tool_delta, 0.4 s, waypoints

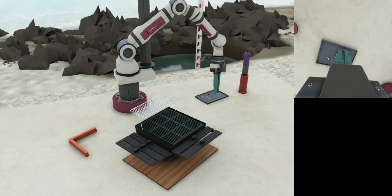R 331 722 1416, -2 97 -24, -67 -19 -72, 6. Camera 773, -1 47 88, 100 3 0

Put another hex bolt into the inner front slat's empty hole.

R504562503469490441497
